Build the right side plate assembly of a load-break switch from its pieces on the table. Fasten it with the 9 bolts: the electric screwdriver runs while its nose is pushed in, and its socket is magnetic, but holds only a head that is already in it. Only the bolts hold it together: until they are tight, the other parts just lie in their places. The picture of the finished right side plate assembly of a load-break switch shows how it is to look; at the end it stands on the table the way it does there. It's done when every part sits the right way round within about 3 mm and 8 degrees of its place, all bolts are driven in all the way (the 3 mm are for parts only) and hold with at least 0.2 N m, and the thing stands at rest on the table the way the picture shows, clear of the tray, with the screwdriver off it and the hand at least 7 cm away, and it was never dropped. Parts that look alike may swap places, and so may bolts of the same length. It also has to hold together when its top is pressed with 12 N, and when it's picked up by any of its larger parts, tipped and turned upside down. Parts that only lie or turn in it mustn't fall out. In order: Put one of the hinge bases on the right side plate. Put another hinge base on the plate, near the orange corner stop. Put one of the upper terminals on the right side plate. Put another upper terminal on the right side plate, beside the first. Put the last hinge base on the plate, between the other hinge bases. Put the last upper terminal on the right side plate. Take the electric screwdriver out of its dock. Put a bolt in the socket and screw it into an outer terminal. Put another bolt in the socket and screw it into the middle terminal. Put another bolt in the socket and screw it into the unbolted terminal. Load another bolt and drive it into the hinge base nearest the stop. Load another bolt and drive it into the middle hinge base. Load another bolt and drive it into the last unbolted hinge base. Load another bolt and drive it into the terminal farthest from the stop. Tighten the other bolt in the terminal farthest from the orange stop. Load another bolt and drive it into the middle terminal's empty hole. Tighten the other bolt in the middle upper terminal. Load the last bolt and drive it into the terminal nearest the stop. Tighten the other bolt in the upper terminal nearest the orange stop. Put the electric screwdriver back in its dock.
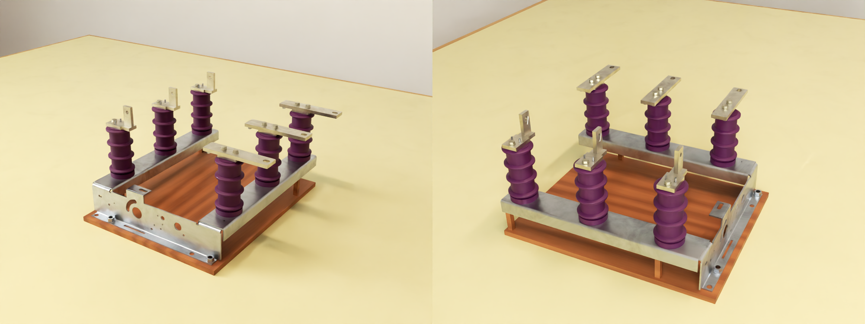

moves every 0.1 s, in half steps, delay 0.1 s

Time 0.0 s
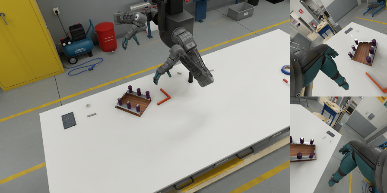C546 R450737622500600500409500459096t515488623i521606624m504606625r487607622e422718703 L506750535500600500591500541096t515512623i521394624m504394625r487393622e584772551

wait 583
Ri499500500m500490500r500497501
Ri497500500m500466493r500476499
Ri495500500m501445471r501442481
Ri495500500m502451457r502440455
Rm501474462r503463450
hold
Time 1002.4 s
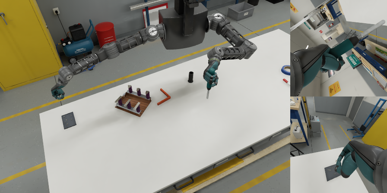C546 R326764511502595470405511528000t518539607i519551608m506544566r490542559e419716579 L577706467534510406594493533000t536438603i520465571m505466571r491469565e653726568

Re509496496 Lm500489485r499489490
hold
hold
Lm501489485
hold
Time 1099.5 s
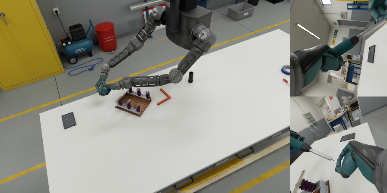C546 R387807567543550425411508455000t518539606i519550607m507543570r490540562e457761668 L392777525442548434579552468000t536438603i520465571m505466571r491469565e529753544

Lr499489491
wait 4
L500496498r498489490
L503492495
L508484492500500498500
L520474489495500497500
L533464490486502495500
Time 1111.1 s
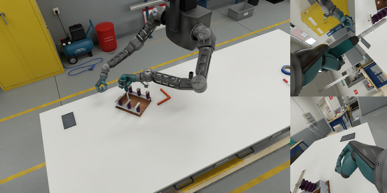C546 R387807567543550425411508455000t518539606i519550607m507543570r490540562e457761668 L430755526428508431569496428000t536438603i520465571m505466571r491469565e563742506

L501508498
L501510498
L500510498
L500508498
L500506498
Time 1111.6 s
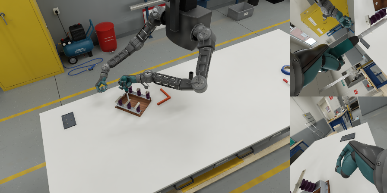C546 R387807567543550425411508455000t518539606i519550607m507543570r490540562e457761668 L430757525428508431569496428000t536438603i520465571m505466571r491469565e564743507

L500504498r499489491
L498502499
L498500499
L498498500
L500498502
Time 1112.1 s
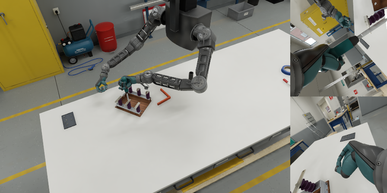C546 R387807567543550425411508455000t518539606i519550607m507543570r490540562e457761668 L429758525428508431569496428000t536438603i520465571m505466571r491469565e564743507

hold
L502500501
L502500500
L501500498
L499498496r500489490
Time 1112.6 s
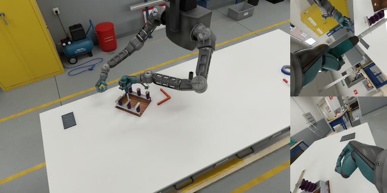C546 R387807567543550425411508455000t518539606i519550607m507543570r490540562e457761668 L430758525428508431569496428000t536438603i520465571m505466571r491469565e564744507

L497500497
L496498501
L497498505
hold
L500500498
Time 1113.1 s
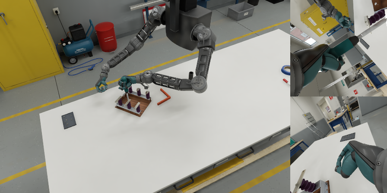C546 R387807567543550425411508455000t518539606i519550607m507543570r490540562e457761668 L429758525428508431569496428000t536438603i520465571m505466571r491469565e564744507

L503500495r499489491
L505498495
L501498498
L498500500
L497500505500500500500
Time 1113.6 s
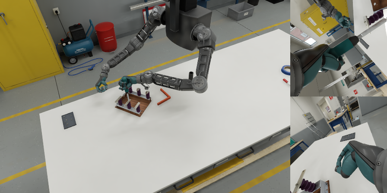C546 R387807567543550425411508455000t518539606i519550607m507543570r490540562e457761668 L430758524428508431569496428000t536438603i520465571m505466571r491469565e564743507

L497498505r498489490
L496500501
L497500497
L499500496
L503498495
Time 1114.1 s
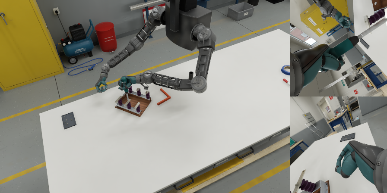C546 R387807567543550425411508455000t518539606i519550607m507543570r490540562e457761668 L429758525428508431569496428000t536438603i520465571m505466571r491469565e563744507

hold
L500500502
L499500504
Lr499489491
L500500502i501491485
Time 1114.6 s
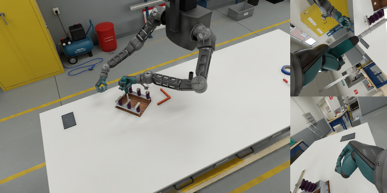C546 R387807567543550425411508455000t518539606i519550607m507543570r490540562e457761668 L429758525428508431569496428000t536438603i520465571m505466571r491469565e564744507

hold
hold
hold
hold
hold
hold
hold
Lr500489490
hold
hold
hold
Lr499489491
Li502491485
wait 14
Lr498489490
hold
hold
hold
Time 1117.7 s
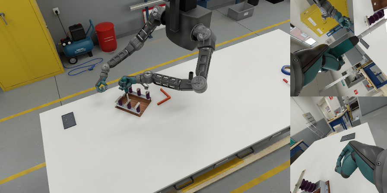C546 R387807567543550425411508455000t518539606i519550607m507543570r490540562e457761668 L430758525428508431569496428000t536438603i520465571m505466571r491469565e564744507

Lr499489491
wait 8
Lr500489491
hold
hold
hold
hold
hold
hold
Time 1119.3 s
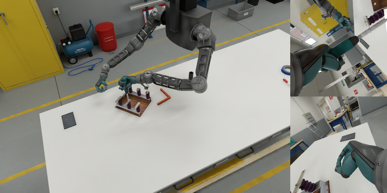C546 R387807567543550425411508455000t518539606i519550607m507543570r490540562e457761668 L429758525428508431569496428000t536438603i520465571m505466571r491469565e564744507

Lr499489490
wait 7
Lr498489491
hold
hold
hold
hold
L500498500
L500496500
L500494500
L500492500r499489490
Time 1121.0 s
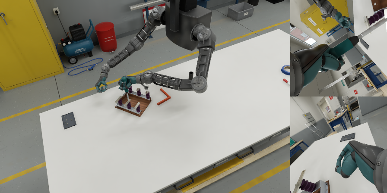C546 R387807567543550425411508455000t518539606i519550607m507543570r490540562e457761668 L430758525428508431569496428000t536438603i520465571m505466571r491469565e564744507

hold
hold
hold
Lr500489491
hold
hold
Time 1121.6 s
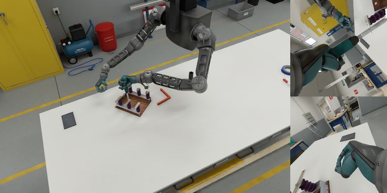C546 R387807567543550425411508455000t518539606i519550607m507543570r490540562e457761668 L430757525428508431569496428000t536438603i520465571m505466571r491469565e564744507

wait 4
Lm500490484r499489490
hold
hold
hold
Lr498489491
hold
hold
hold
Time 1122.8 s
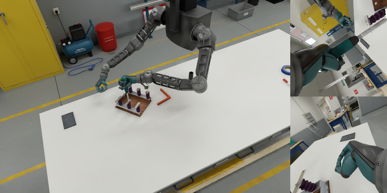C546 R387807567543550425411508455000t518539606i519550607m507543570r490540562e457761668 L430757525428508431569496428000t536438603i520465571m505466571r491469565e564744507

Lm500490485
hold
hold
Lr499489491
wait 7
Lr500489490
hold
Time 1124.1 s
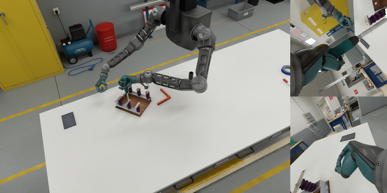C546 R387807567543550425411508455000t518539606i519550607m507543570r490540562e457761668 L430757525428508431569496428000t536438603i520465571m505466571r491469565e564744507

Lm500489485
hold
Lr499489491
Li501491485
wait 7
Lr498489491
hold
hold
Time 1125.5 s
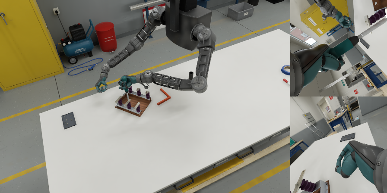C546 R387807567543550425411508455000t518539606i519550607m507543570r490540562e457761668 L430757525428508431569496428000t536438603i519465571m505466571r491469565e564744507

hold
Lm501489486
hold
hold
Li502491485r499489490
hold
hold
Lm500490485
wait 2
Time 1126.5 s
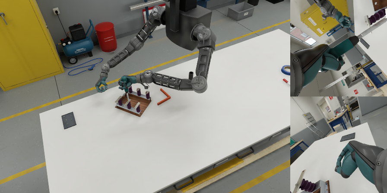C546 R387807567543550425411508455000t518539606i519550607m507543570r490540562e457761668 L430757525428508431569496428000t536438603i520465571m506466571r491469565e564744507

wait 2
Lr500489490
hold
Lm500490485
hold
L500500500
Lr499489491
L500502500
L500502498
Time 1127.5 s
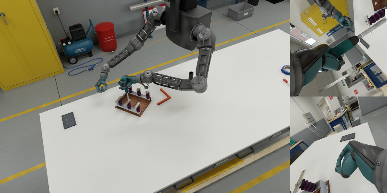C546 R387807567543550425411508455000t518539606i519550607m507543570r490540562e457761668 L430757525428508431569496428000t536438603i520465571m506466571r491469565e564744507

Lm499490485
L499500496
L500500498r498489490
L499498502
L499498504
